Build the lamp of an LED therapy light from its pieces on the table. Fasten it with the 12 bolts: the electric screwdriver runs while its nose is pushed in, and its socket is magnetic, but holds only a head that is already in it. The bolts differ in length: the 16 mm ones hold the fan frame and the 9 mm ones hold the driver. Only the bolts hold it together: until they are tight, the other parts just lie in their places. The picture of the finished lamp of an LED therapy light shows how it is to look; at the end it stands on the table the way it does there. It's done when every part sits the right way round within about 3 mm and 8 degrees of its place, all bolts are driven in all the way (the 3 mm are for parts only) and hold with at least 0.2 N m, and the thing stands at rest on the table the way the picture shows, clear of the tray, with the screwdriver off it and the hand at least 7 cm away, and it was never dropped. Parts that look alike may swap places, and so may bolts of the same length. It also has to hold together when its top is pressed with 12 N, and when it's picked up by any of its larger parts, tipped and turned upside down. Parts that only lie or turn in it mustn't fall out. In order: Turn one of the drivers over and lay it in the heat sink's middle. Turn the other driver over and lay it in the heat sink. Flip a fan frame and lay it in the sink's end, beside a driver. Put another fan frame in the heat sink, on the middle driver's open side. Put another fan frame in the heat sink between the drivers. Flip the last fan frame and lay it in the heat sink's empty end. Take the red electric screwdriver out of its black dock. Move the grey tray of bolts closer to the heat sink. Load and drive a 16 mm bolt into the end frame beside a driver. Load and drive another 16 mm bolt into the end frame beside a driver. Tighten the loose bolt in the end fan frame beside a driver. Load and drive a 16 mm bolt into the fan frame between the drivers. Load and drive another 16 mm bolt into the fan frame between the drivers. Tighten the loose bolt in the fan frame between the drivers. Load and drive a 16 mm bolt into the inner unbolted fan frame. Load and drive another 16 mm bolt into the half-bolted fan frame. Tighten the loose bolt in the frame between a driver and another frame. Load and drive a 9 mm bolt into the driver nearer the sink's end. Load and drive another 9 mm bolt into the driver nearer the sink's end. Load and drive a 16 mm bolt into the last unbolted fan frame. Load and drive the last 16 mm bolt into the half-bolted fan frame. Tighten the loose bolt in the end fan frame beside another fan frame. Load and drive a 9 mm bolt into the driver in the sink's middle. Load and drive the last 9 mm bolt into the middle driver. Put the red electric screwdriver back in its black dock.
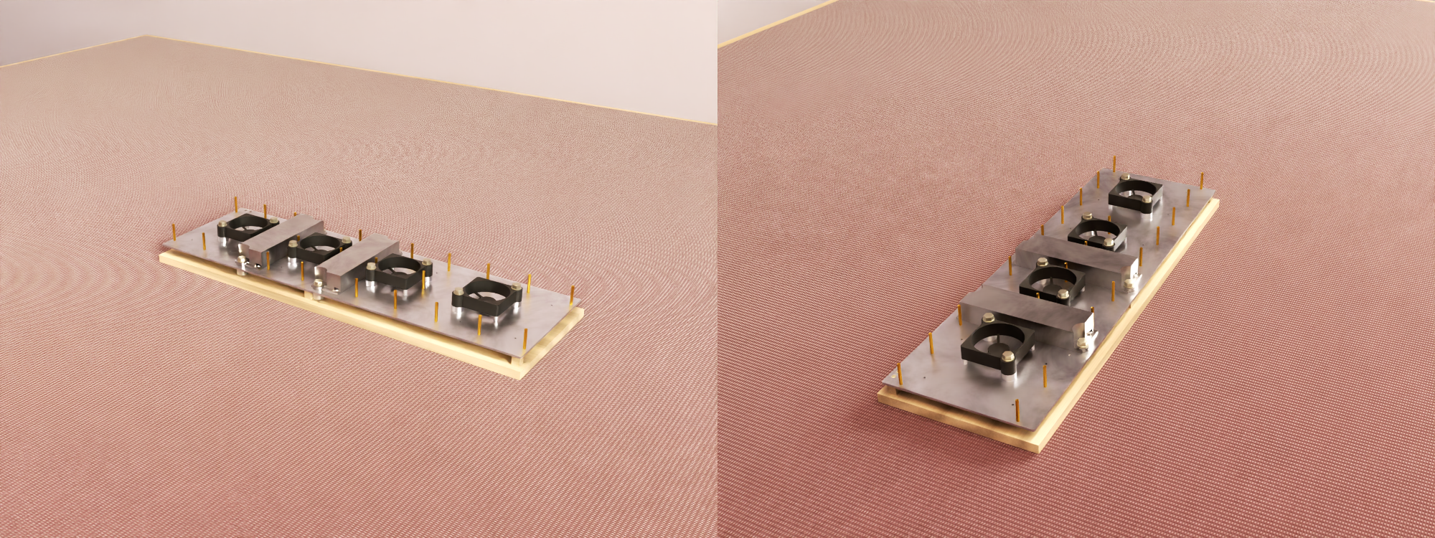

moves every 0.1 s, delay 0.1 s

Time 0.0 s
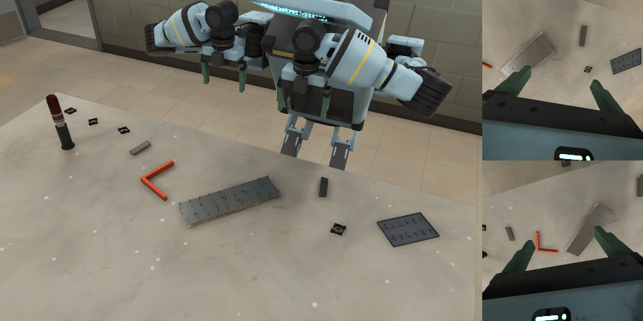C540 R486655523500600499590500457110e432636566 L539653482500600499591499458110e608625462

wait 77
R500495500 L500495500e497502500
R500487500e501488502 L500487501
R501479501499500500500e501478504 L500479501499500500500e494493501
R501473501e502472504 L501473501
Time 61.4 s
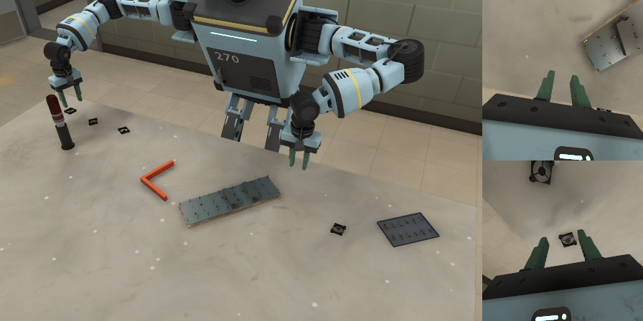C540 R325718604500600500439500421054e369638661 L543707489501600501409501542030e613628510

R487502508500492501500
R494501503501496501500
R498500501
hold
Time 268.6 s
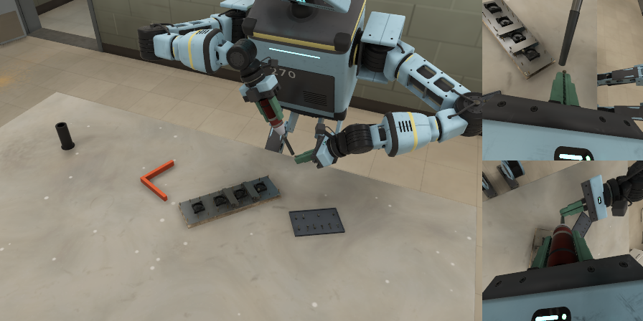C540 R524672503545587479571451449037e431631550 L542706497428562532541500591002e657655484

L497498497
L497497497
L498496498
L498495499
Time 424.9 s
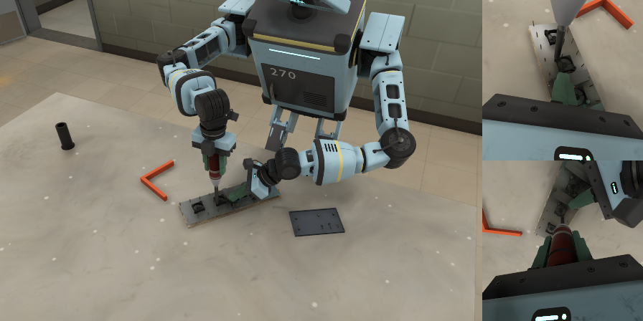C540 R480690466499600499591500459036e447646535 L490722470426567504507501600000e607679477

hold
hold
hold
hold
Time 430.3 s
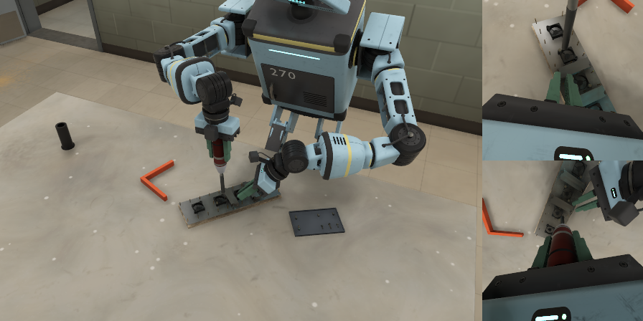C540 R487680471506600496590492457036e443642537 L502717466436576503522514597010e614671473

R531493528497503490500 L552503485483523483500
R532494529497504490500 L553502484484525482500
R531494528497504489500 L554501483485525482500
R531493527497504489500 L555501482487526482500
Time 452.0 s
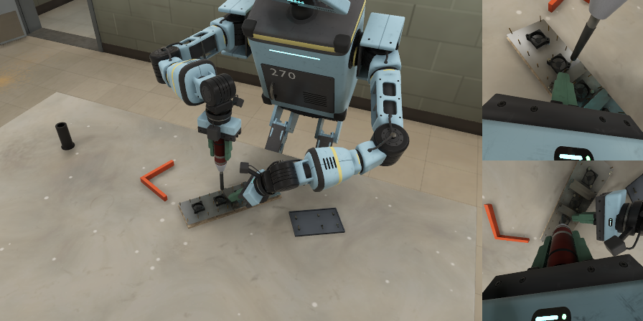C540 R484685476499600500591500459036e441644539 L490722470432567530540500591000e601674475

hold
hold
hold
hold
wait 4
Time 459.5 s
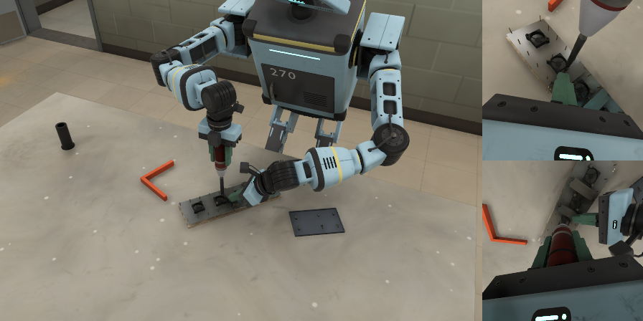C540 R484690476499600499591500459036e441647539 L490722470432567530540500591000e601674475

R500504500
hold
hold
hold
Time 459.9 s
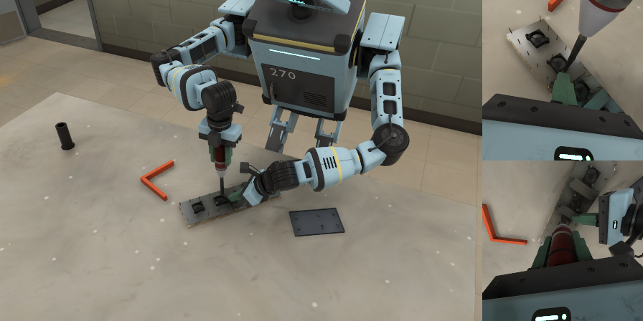C540 R484690476499600499591500459036e441647539 L490722470432567530540500591000e601674475

hold
hold
R500504500
hold
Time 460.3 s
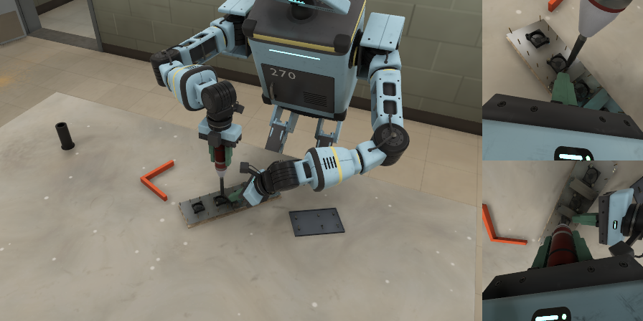C540 R484691476499600499591501459036e441647539 L490722470432567530540500591000e601674475

hold
hold
hold
hold
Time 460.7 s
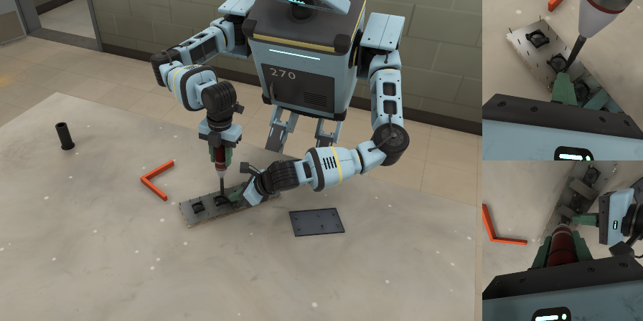C540 R484691476499600499591501459036e441647539 L490722470432567530540500591000e601674475

hold
hold
hold
hold
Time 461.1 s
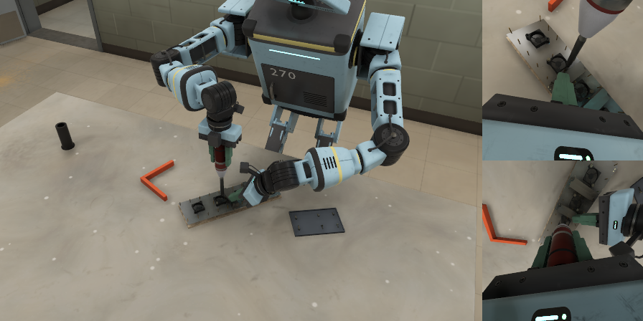C540 R484691476499600499591501459036e441647539 L490722470432567530540500591000e601674475

hold
hold
hold
hold
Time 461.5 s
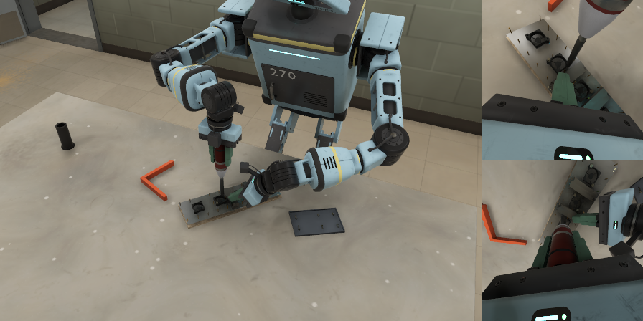C540 R484691476499600499591501459036e441647539 L490722470432567530540500591000e601674475

hold
hold
hold
hold
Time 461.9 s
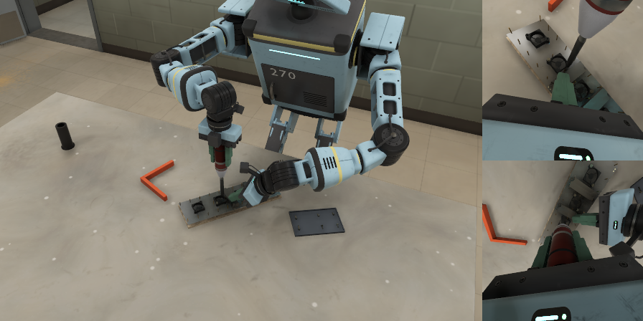C540 R484691476499600499591501459036e441647539 L490722470432567530540500591000e601674475

R500503500
R500504500
hold
R500504499
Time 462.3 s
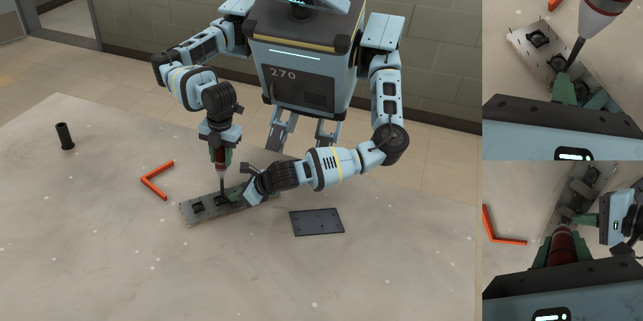C540 R484691476499600499591501459036e441647539 L490722470432567530540500591000e601674475

hold
R500504500
L500505500
hold
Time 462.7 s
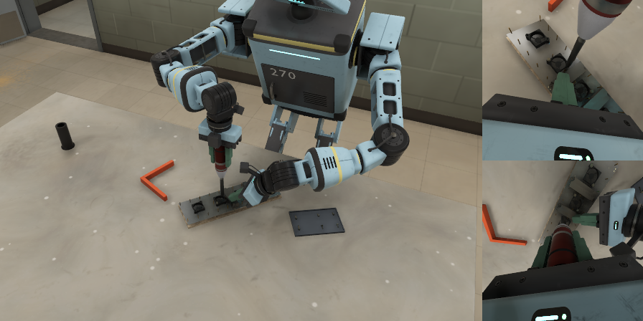C540 R484691476499600499591501459036e441647539 L490722470432567530540500591000e601674475

hold
L501504500
hold
hold
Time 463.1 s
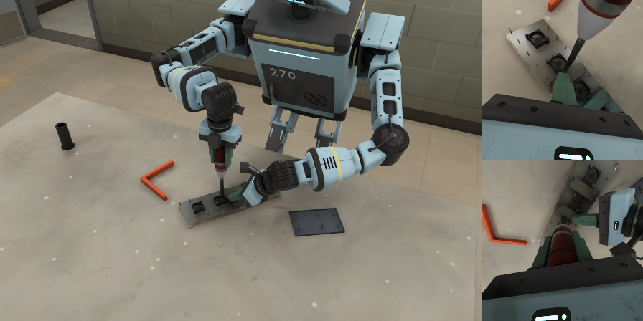C540 R484691476499600499591501459036e441647539 L490722470432567530540500591000e601674475

R500504500 L500505500
hold
hold
hold
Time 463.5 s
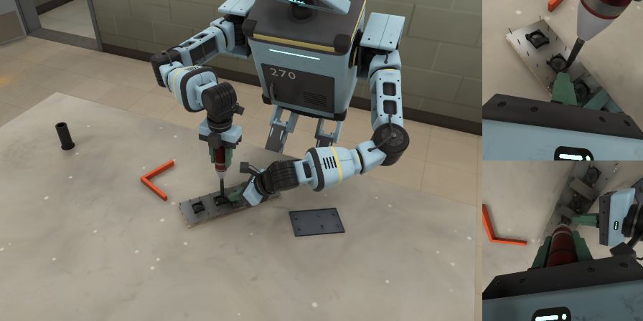C540 R484692476499600499591501459036e441648539 L490722470432567530540500591000e601674475

R500504500
hold
hold
R499504499
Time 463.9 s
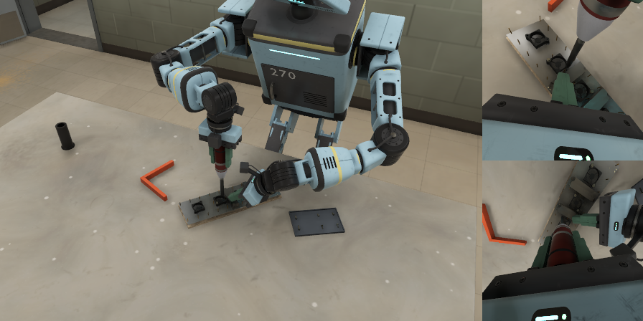C540 R484692476499600499592501460036e441648539 L490722470432567530540500591000e601674475

hold
R500504500
R500504500
hold
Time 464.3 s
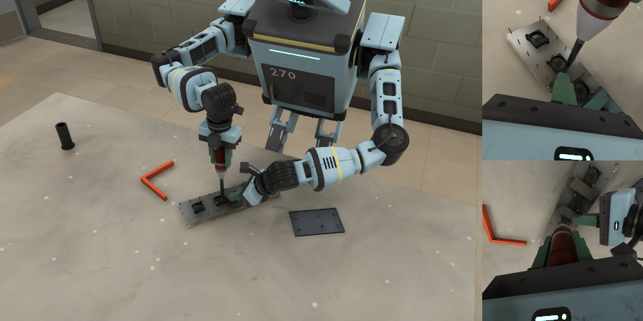C540 R484692476499600499591501460036e441648539 L490722470432567530540500591000e601674475

hold
hold
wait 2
R500502500
R500497500
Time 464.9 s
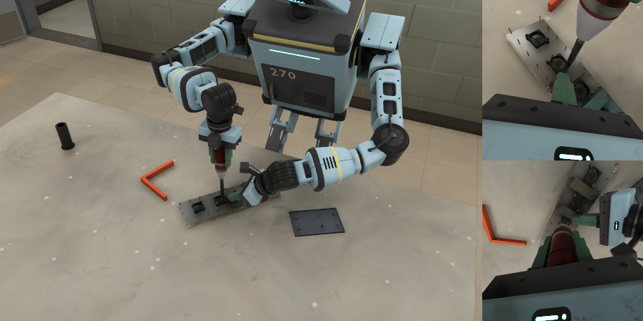C540 R484692476499600499591500460036e441648539 L490722470432567530540500591000e601674475

R500493500
R500492500
R500489499 L501504500
R498489494
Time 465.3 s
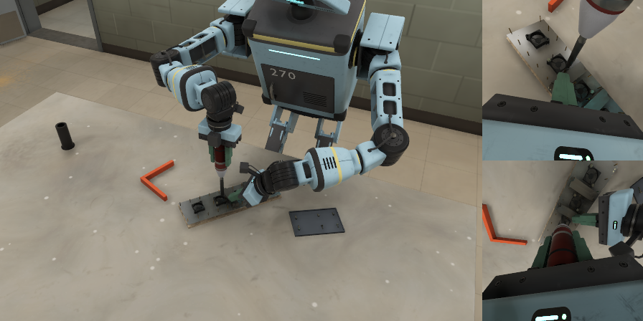C540 R484689476499600500591500459036e441646539 L490722470432567530540500591000e601674475

R495493488
R492496482
R492499481 L501505500
R495501484
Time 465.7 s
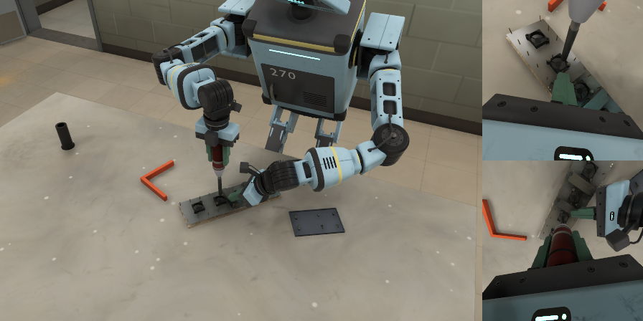C540 R481687470500600500591500459036e445644536 L490722470432567530540500591000e601674475

R497501490
R499500495 L501504500
hold
hold
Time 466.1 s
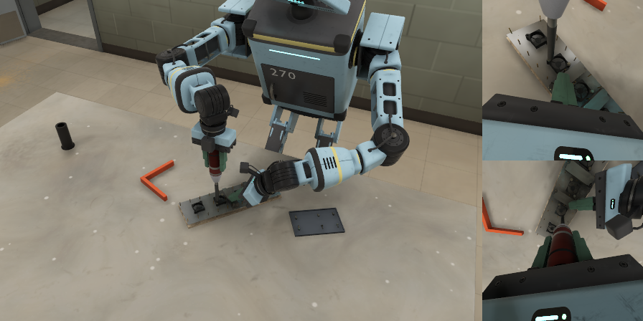C540 R480688466499600500591500459036e447644535 L490722470432567530540500591000e601674475

hold
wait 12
R500501500
R500503500
R500505499
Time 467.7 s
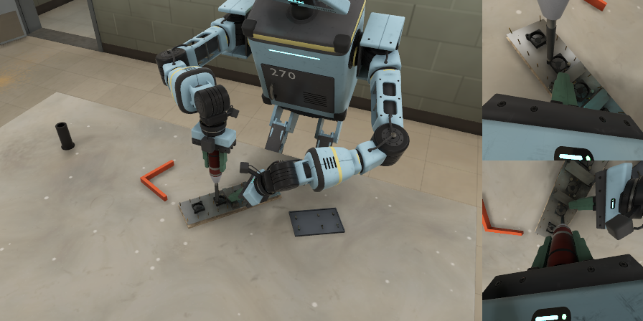C540 R480689467499600500591500459036e447645535 L490722470432567530540500591000e601674475

R499505499
R499506499
R500506500
R500506500
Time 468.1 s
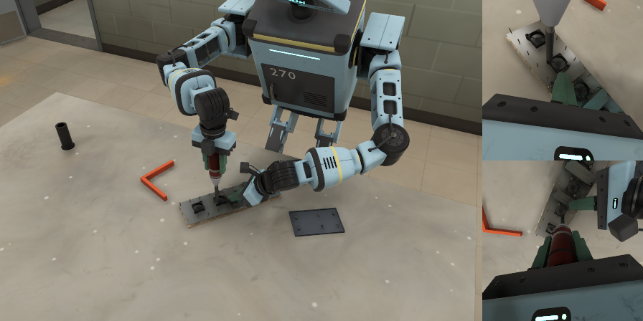C540 R480690466499600500591500459036e447645535 L490722470432567530540500591000e601674475

hold
hold
R500505500
hold
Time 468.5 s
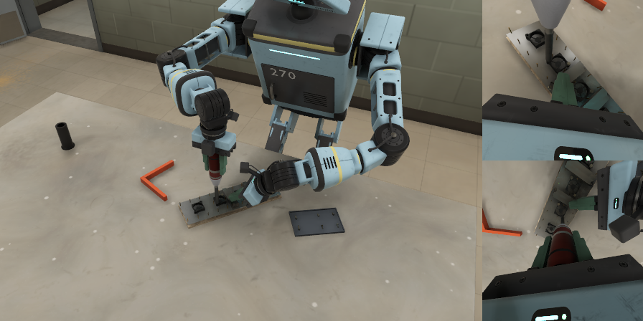C540 R480691466499600499591500459036e447646535 L490722470432567530540500591000e601674475

R500505500
hold
R500505500
R500505500
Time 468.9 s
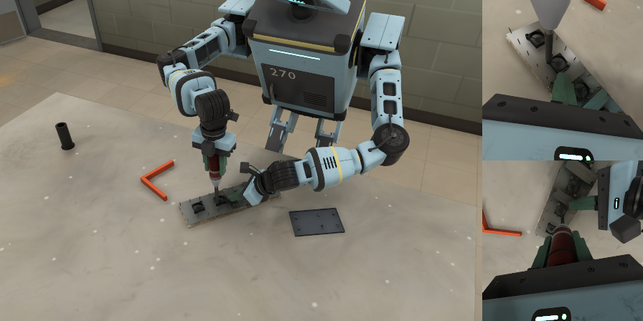C540 R480691466499600499591500459036e447646535 L490722470432567530540500591000e601674475

hold
R500506500
hold
hold
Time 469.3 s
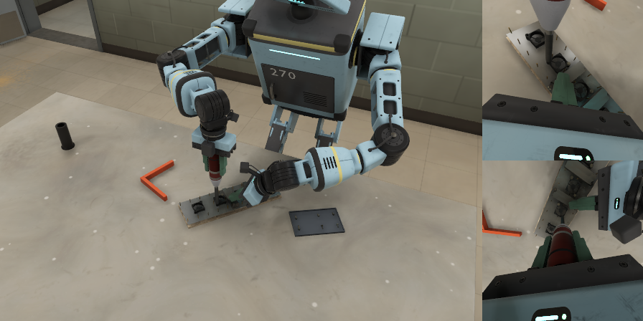C540 R480691466499600499591501459036e447646535 L490722470432567530540500591000e601674475

hold
R500506500
hold
hold
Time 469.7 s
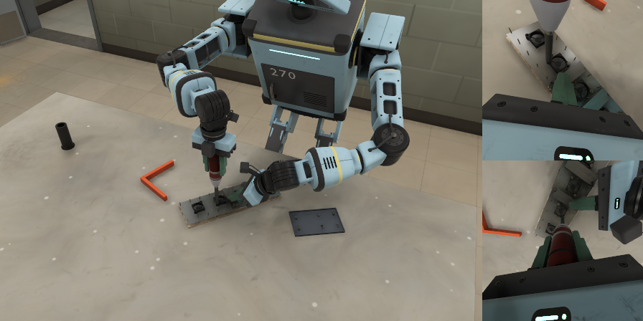C540 R480691466499600499591501459036e447646535 L490722470432567530540500591000e601674475

hold
hold
R500506500
hold
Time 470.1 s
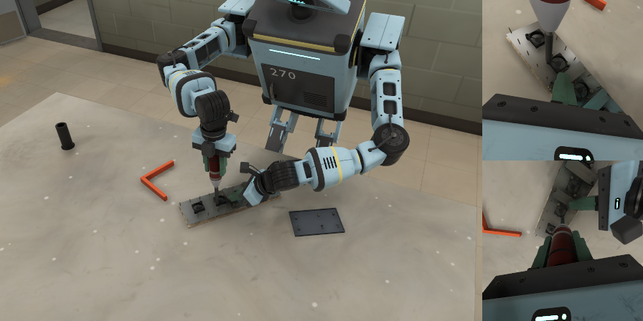C540 R480692466499600499591501459036e447646535 L490722470432567530540500591000e601674475

hold
hold
hold
hold
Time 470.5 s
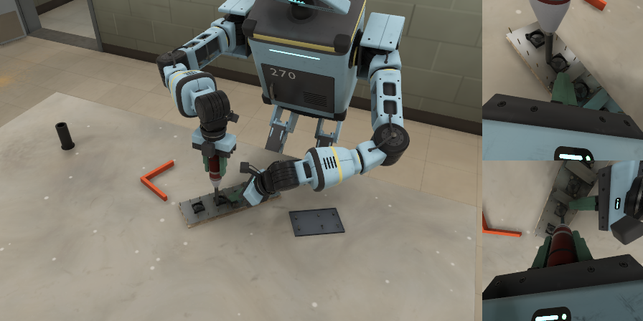C540 R480692466499600499591501459036e447646535 L490722470432567530540500591000e601674475

hold
hold
R500506500
hold
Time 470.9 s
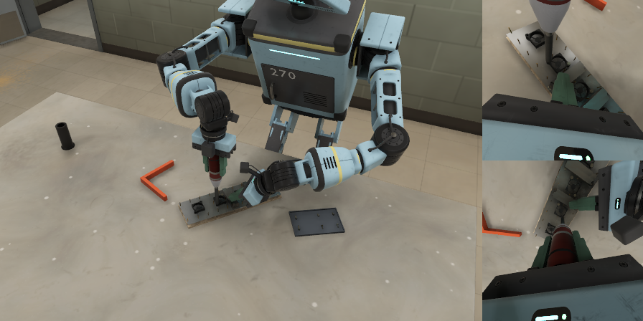C540 R480692466499600499591501459036e447646535 L490722470432567530540500591000e601674475

hold
hold
hold
R500506500
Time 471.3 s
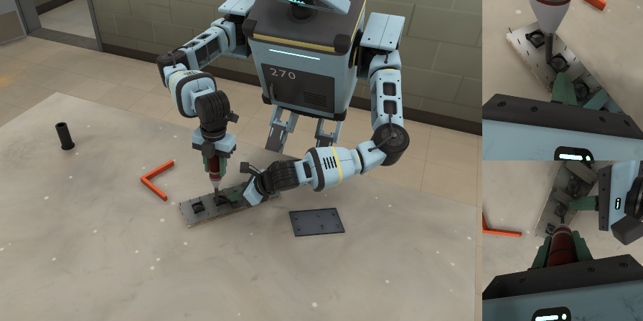C540 R480692466499600499591501459036e447646535 L490722470432567530540500591000e601674475

hold
L500505500
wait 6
R500503501
R500501501
R501500501
R501499501
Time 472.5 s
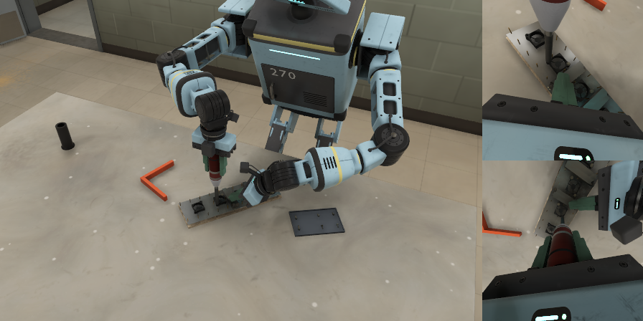C540 R480691466499600499591500459036e446646535 L490722470432567530540500591000e601674475

R501497500 L500504499
R500495500
R500492501
R501489501 L501504501
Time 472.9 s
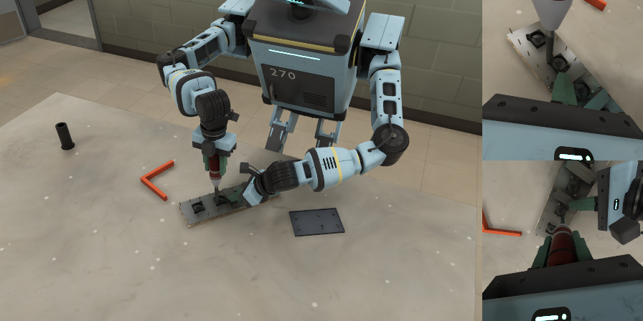C540 R480690466499600499591501459036e446645535 L490722470432567530540500591000e601674475

R500491500
R500494499
hold
hold
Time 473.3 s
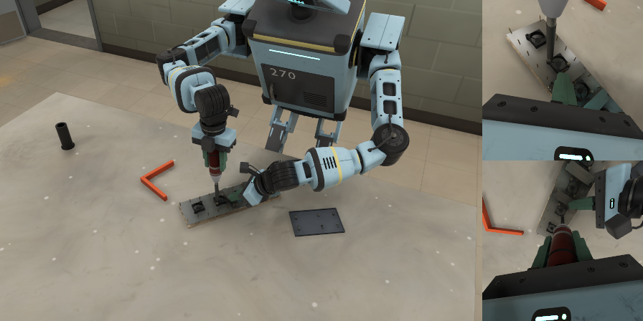C540 R480687466499600500591500459036e447644535 L490722470432567530540500591000e601674475

L501505500
hold
hold
hold
R500499500
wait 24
R500498500 L501502500
R500493500 L503493499
R501488501 L508484498502498497514
